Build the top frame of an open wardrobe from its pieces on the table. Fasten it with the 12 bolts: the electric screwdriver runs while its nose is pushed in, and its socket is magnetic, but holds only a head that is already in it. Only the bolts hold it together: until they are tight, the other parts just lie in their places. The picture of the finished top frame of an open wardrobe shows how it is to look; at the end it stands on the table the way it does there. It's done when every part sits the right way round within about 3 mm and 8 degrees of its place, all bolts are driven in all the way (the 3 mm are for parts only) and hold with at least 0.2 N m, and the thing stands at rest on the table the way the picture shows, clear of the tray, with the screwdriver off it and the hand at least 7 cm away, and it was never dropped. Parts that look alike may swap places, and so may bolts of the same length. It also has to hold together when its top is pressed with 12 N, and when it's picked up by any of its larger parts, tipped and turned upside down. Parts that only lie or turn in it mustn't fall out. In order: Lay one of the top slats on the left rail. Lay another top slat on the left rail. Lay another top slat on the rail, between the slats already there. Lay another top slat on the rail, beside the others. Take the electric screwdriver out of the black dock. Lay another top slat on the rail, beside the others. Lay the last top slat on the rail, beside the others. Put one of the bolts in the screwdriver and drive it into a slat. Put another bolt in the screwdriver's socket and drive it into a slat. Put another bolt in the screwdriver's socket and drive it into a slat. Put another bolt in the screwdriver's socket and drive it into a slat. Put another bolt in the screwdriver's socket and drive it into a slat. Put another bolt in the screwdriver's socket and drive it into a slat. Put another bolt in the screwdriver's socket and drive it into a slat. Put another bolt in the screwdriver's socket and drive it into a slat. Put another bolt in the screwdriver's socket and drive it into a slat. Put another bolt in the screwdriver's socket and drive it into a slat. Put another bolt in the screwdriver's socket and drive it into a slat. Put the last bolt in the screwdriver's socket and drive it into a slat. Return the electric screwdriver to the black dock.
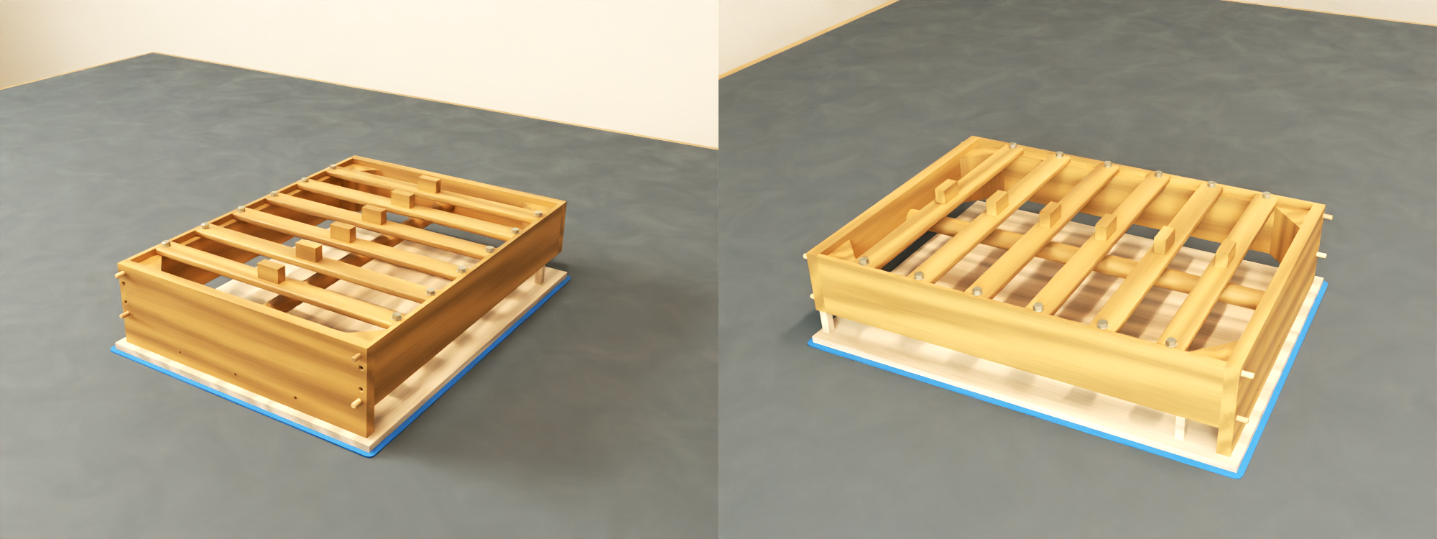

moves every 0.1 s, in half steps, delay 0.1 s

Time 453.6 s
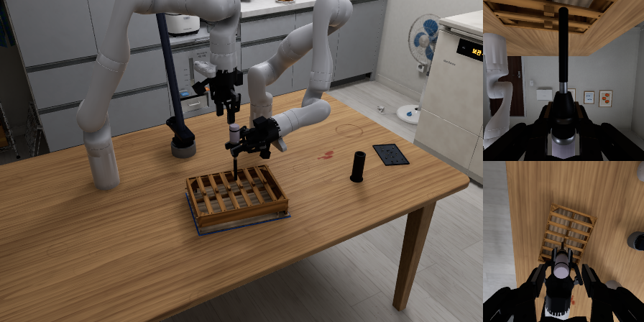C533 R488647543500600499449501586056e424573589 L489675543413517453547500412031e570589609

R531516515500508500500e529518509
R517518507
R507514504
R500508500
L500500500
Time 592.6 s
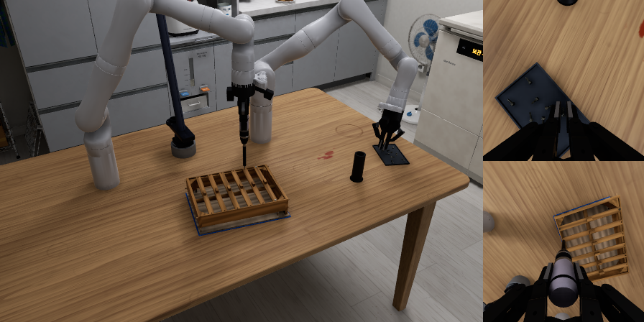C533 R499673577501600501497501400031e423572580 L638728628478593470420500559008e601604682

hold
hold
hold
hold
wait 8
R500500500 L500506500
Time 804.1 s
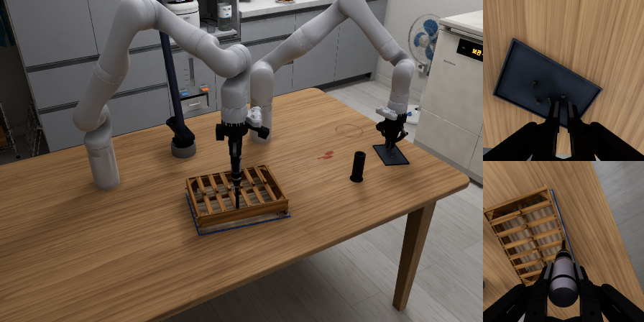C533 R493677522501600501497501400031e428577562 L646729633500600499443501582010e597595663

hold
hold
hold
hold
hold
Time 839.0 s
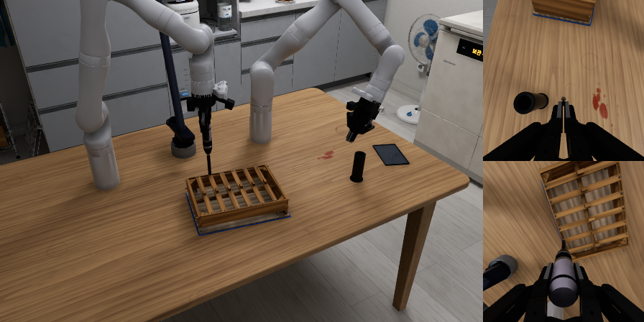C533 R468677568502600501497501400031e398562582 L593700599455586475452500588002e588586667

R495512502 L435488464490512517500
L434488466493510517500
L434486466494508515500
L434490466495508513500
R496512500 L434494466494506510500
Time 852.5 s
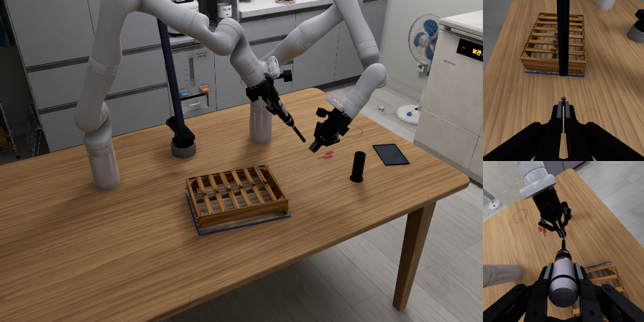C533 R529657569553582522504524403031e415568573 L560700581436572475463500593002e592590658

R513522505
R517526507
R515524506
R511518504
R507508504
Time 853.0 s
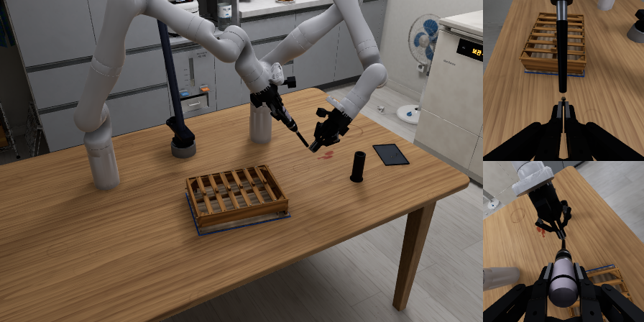C533 R533663570553582522504524403031e420571573 L560700581436572475463500593002e592590658

R503504502
R503506502
R503506502
R503504502502504501500
R503502502506510501500
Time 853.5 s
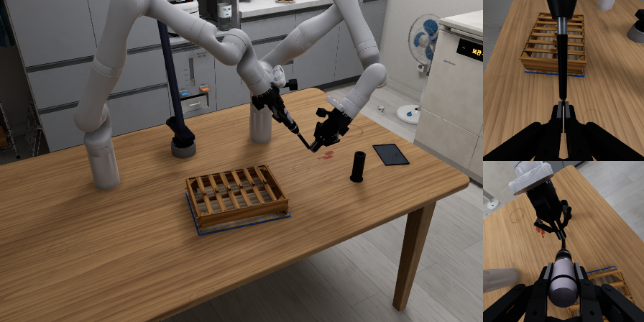C533 R534665571553582522503524403031e421571573 L560700581436572475463500593002e592590658

R502502501510516503500
R500502500515524506500
R499500502518530508500
R501500503520532509500
R501500503520532509500
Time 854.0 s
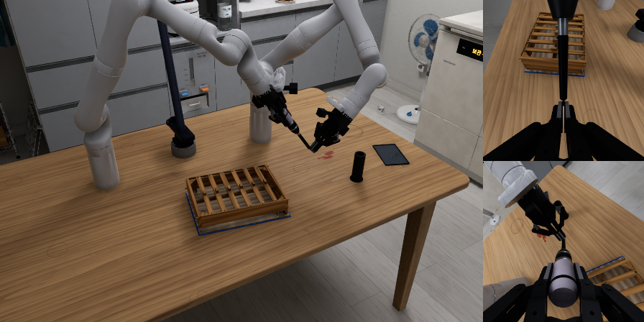C533 R534665571553582522480537409031e422571575 L560700581436572475463500593002e592590658

R501500503521532507500 L500498500
R500502500521532507500
R502500501520532509500
R502500501520532509500e509504517
R499502502521532507500
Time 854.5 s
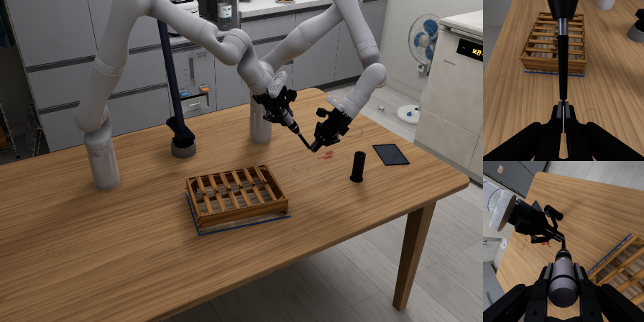C533 R534665571553582522452550428031e422572577 L560700581436573475463500593002e592590658

R500500500521532507500
R502498501520532509500
R502500501520532509500
R502500501520532509500
R502500501520530509500
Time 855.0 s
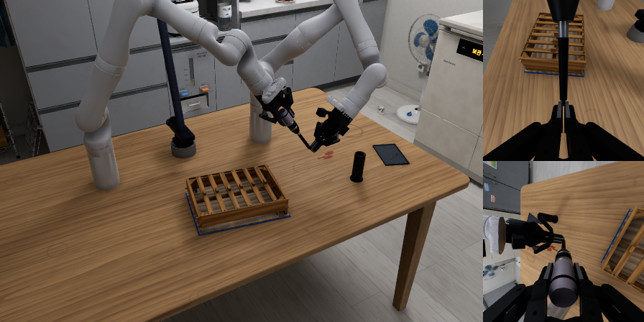C533 R534665571553582522430557457031e423572580 L560700581436572475464500593002e592590658

R500500500521530507500
R500500500517526507500
hold
R502500501502504501500
hold
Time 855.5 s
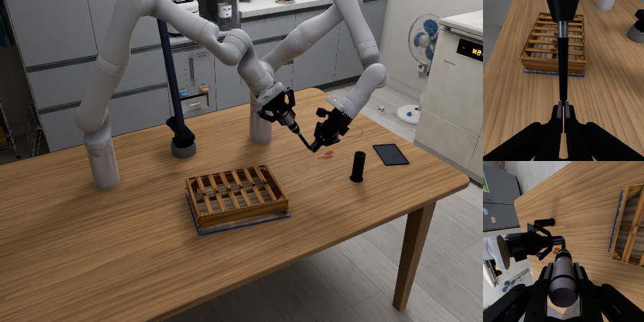C533 R534665572553582522422557476031e424572581 L560700581436572475463500593002e592590658

R500500500
hold
hold
hold
hold
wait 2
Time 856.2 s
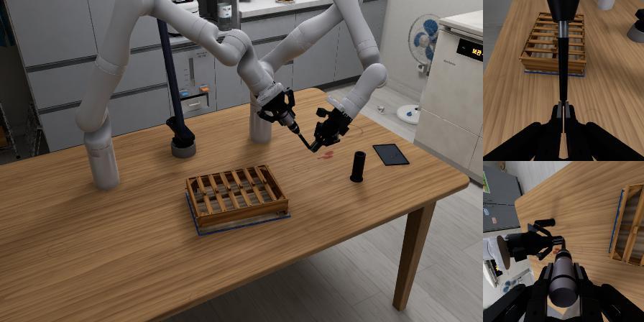C533 R534665571553582522422558476031e423572581 L560700581436572475463500593002e592590658

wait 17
L500500500500500500514
L500500500500500500508
hold
hold
R498494499 L503498502
R490484494 L515490506
R478478486500498500500 L532484513
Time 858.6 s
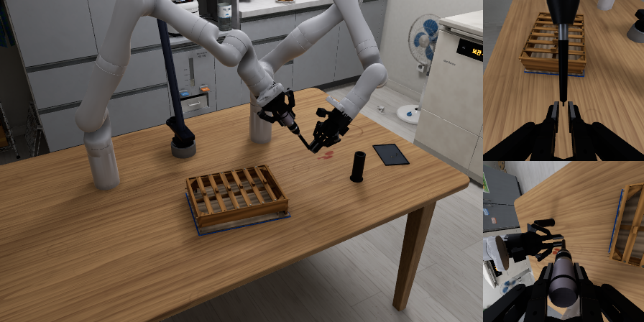C533 R534665572553582522422557476031e423572581 L561699582436572475464500593014e592590659

R458478468497496501500 L555488524502502497500
R442484452494492503500 L577500534504504493500
R435486443488484505500 L592510540505504487500
R437490440482476508500 L599520544506506481500
R440494439475466511500 L601524545510510474500
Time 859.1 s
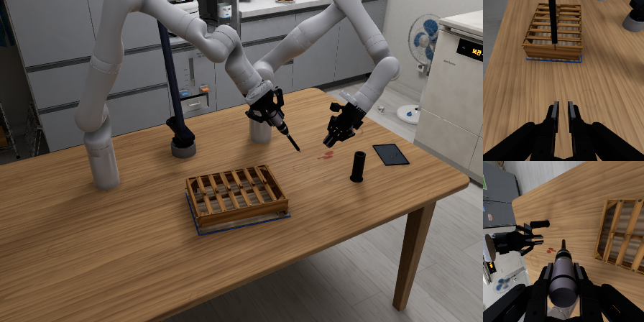C533 R521660561549585521423553465031e415568577 L579698590441578478466501594014e593591662

R444494439470458513500 L602526543511512467500
R448494441469452515500e509506491 L601526540513514459500
R450498442472450517500 L605528542515514453495
R450502442473450519500 L603528541514516450500
R450504442475448520500 L604526544512516449500
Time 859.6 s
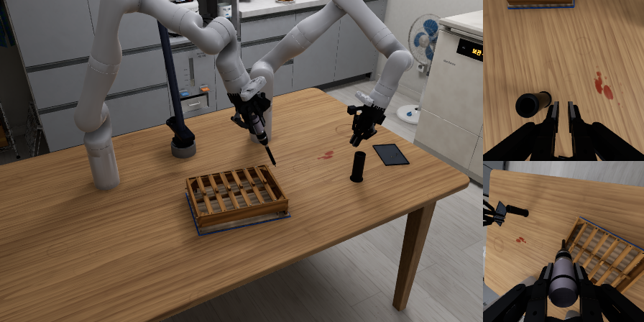C533 R506660545531594513440530426031e417569573 L606706601468595492477500597013e588586658

R451502443478446520500 L600526542510518449500
R451504441479446521500 L601526540508516449500
R448510441484450521500 L601528540506514453500
R447514443487454520500 L597532540504512459500
R447522443490464517500 L587540537502512467500
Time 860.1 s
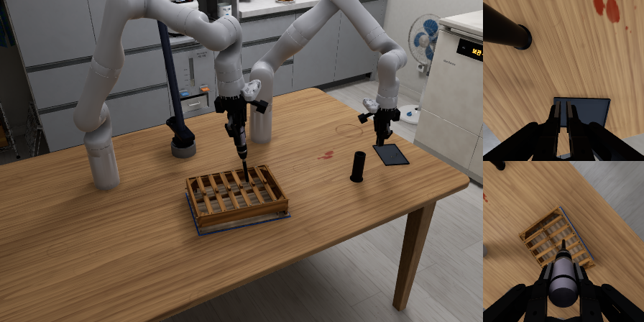C533 R494661531511599505475508404031e420571569 L630713611506600501489500599008e584583655

R450526449493472512500 L574546532503508474500
R461532462496482507500 L550546521501506482500
R474534476498492503500 L527540508501504487500
R489528491499496502500 L513534505
R496522495 L504528500
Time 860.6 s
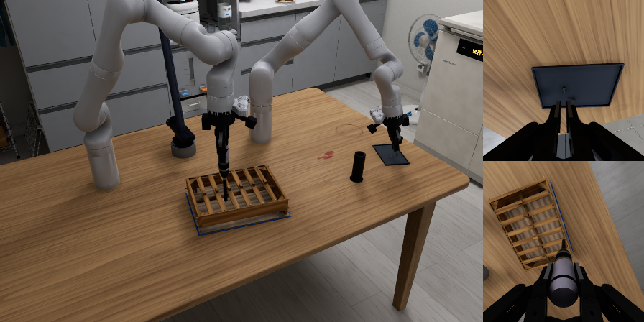C533 R483669520500600501497501400031e421573564 L648725619527596502496500600008e589587650

R501516498e511506504 L502518501
R500512500 L498512499
L498506499
hold
hold
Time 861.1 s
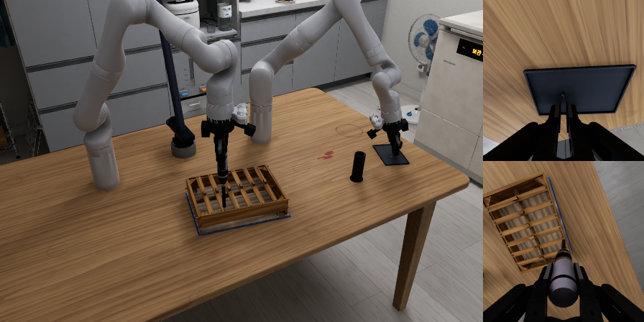C533 R483673519500600501497501400031e422573565 L648728619527596502496500600008e590589649

hold
hold
hold
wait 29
L500502500
R500500500 L500508500
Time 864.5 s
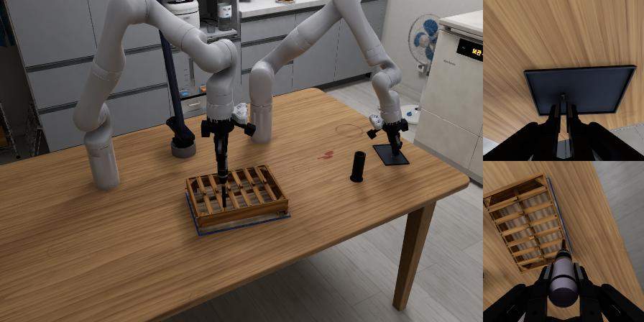C533 R483673519500600501497501400031e422573565 L648728619527596502496500600008e590589649

R500502500 L500514500
R500502500 L500514500
R500502500 L500510500
R500502500 L500506500
R500504500
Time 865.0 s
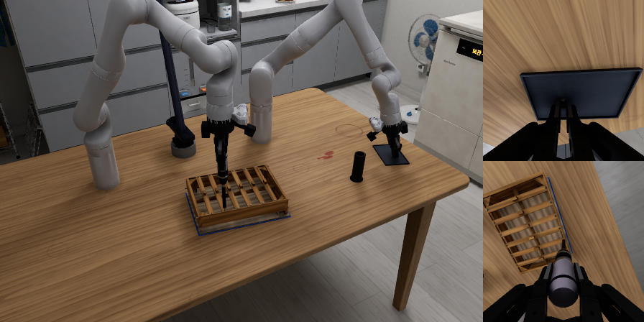C533 R483673519500600501497501400031e422573565 L648731619527596502496500600008e591590648

hold
hold
hold
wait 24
L500502500500500500495
R500502500
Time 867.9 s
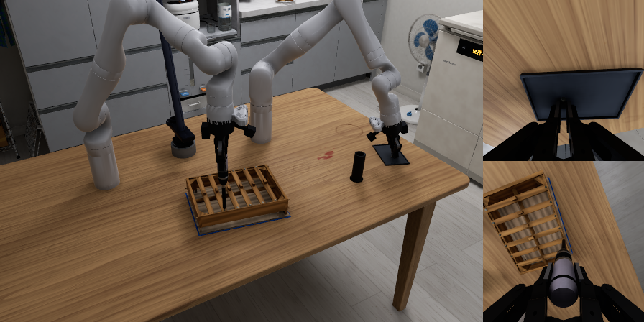C533 R483674519500600501497501400031e423573565 L648731619527596502496500600008e591590648

R499504502
R499506502
hold
R500502500
hold
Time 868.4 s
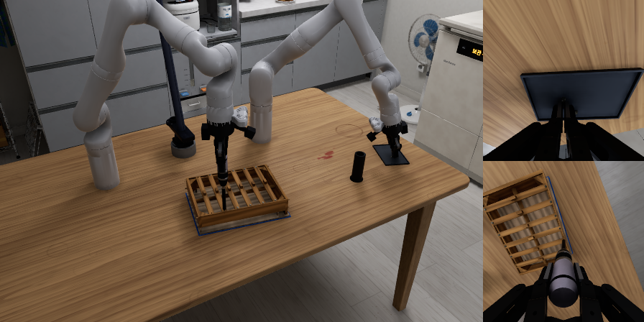C533 R483675519500600501497501400031e423573565 L648731619527596501496500600002e591590647

hold
hold
hold
hold
hold
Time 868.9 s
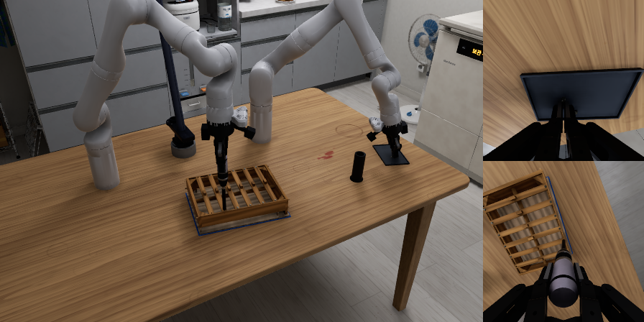C533 R483675519500600501497501400031e423573565 L648731619527596501496500600002e591590648

hold
hold
hold
hold
hold
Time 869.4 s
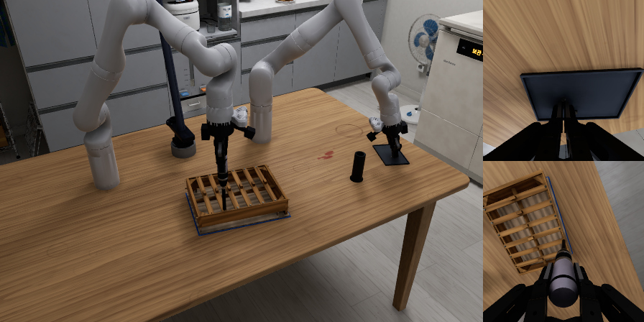C533 R483675519500600501497501400031e422573565 L648731619527596501496500600002e591590648

hold
hold
hold
hold
hold
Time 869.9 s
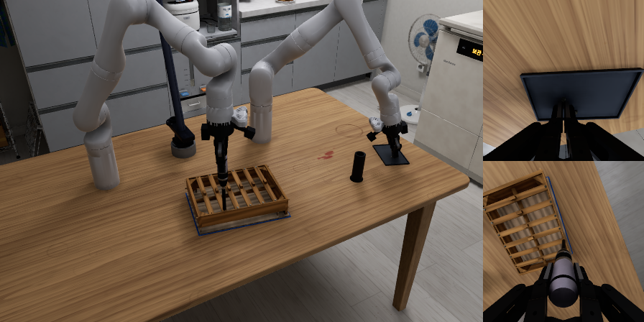C533 R483675519500600501497501400031e422573565 L648731619527596501496500600002e591590648

hold
hold
hold
hold
hold
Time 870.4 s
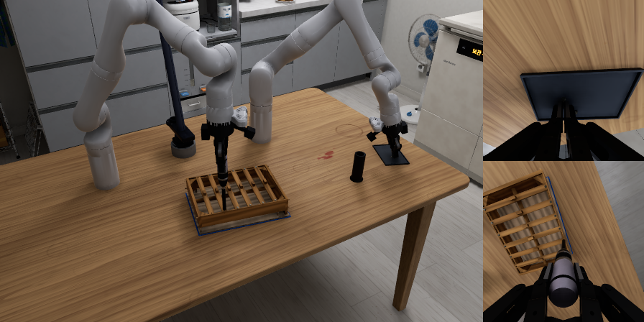C533 R483675519500600501497501400031e422573565 L648731619527596501496500600002e591590648

hold
hold
hold
hold
hold
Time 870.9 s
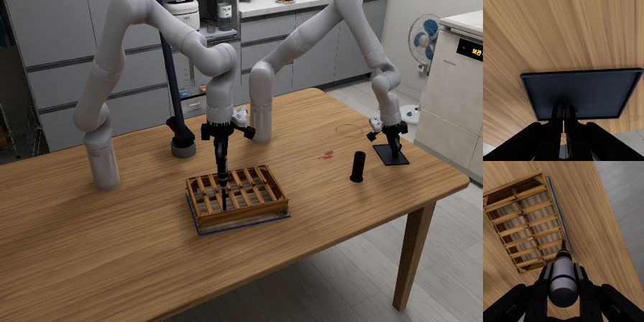C533 R483675519500600501497501400031e422573565 L648731619527596502496500600002e591590648

hold
hold
hold
hold
hold
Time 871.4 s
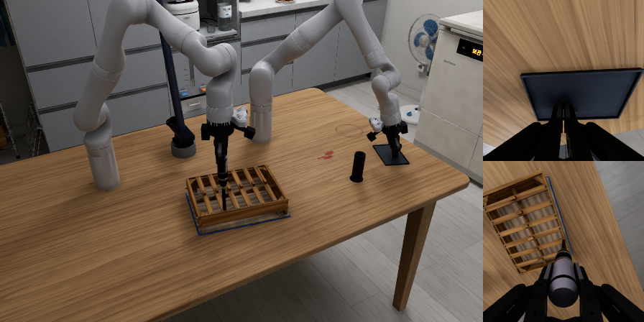C533 R483675519500600501497501400031e422573565 L648731619527596502496500600002e591590648

hold
hold
R500504500 L500492500
R497508501 L498478499
R496514503 L496456495
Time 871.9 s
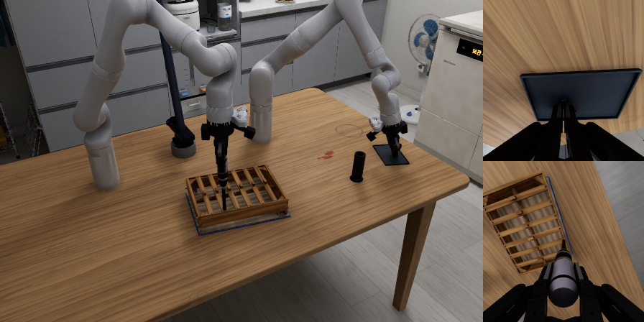C533 R482675519500600501497501400031e422573565 L648729619527596502496500600002e590589648

R495516502 L488442493
R497514501501500503500 L475440491498500503500
L465442485499498506500
L456450480501498507500
R496514503 L449458476500496509500
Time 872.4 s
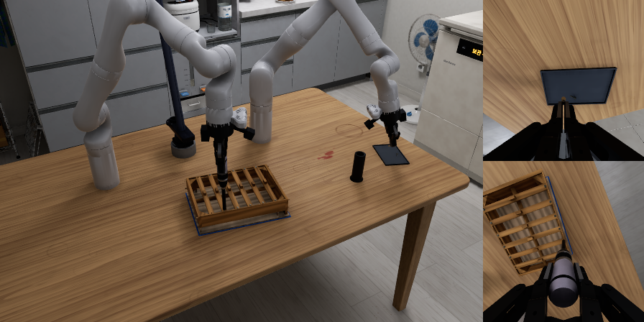C533 R482676519501600501497501400031e422573565 L641714615525597501495500600002e581580653

L445468476500494512500
L441474474499494513500
L438478472498494515500
L435482473499494518500
L435484473498492520500
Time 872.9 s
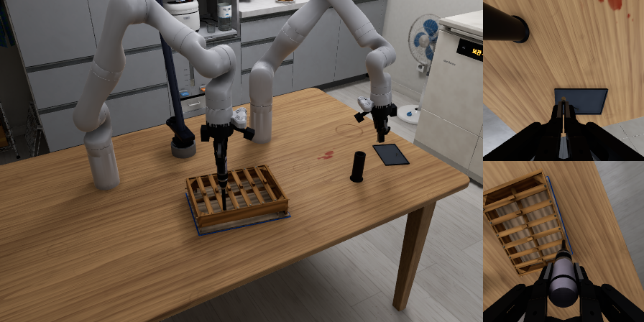C533 R482676520501600500497500400031e422573565 L625707609513599502489500599002e575576653

L436486471497490521500
R497514501 L436488471496490523500
L436488471495490525500
L436488471495490525500
L436486471495490525500
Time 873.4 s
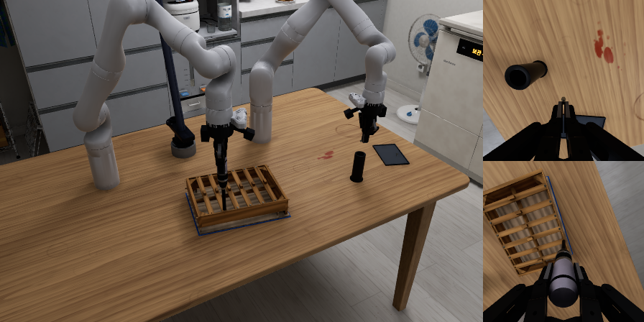C533 R482677519501600500497500400031e422573565 L607703601493600499481500598002e575576653

L434486470495488525500
L433486472494488524500
L435486473494490524500
L437484474495490522500
L437486474494492519500
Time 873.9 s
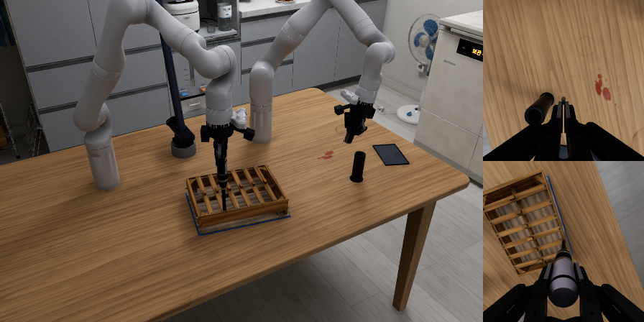C533 R482677519501600501497501400031e422573565 L590699594474596492471500596002e576577654

R497514501 L435488473494492519500
L435488473493492517500
L435488473495494513500
L435490473496496511500
L437494469497496510500
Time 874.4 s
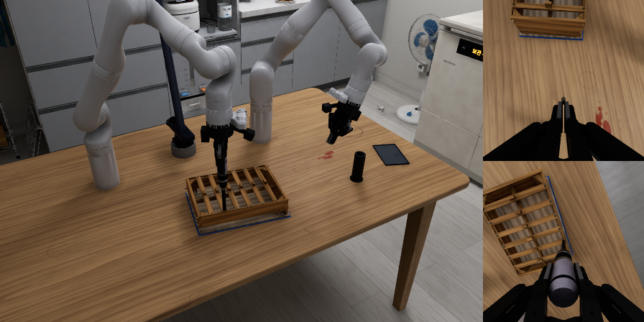C533 R482677519501600501497501400031e422573565 L573695587462591486465500594002e574576655

L441502474496496507500
L450508479497498505500
L464512487498498503500
L475514491
R497514501 L487512495
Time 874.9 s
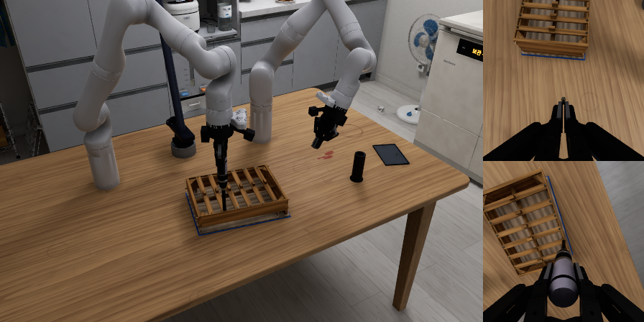C533 R482677519501600501497501400031e422573565 L561697582458589484463500593002e574576652

L493510496
L497506498
hold
hold
R496512503
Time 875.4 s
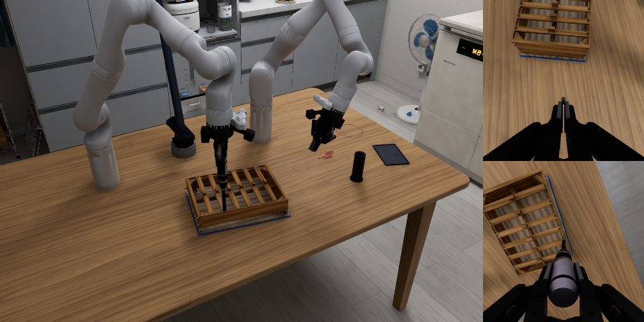C533 R482677519501600501497501400031e422573565 L560699581458589484463500593002e574576651

hold
hold
hold
hold
hold
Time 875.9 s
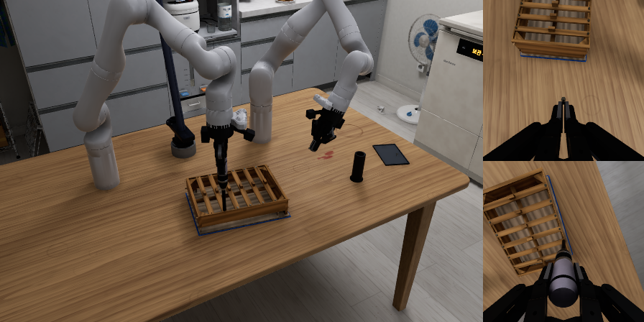C533 R482677520501600500497500400031e422573565 L560699581458589484463500593002e574576651

hold
hold
hold
hold
hold
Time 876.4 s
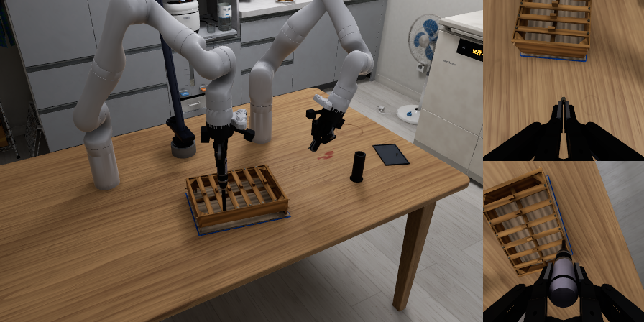C533 R482677520501600500497500400031e422573565 L560699581458589484463500593002e574576651

hold
hold
hold
hold
hold
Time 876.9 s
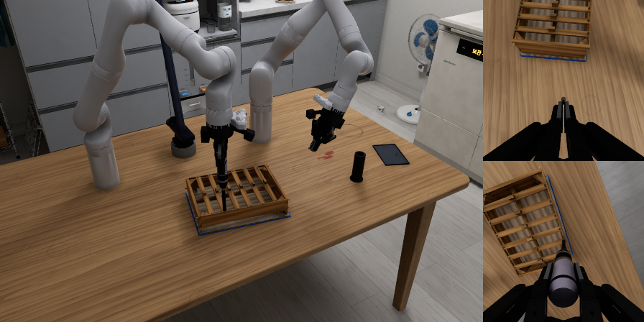C533 R482677520501600500497500400031e422573565 L560699581458589484463500593002e574576651

hold
hold
hold
hold
hold
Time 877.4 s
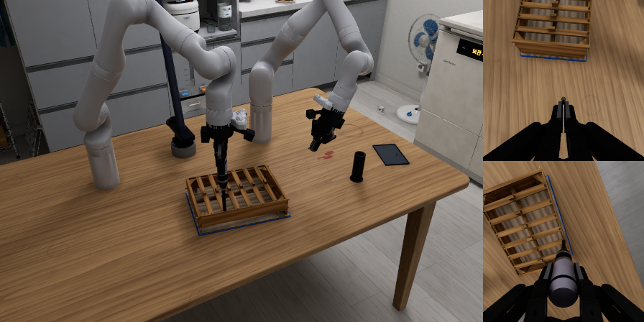C533 R482677520501600500497500400031e422573565 L560699581458589484463500593002e574576651

hold
hold
hold
hold
hold
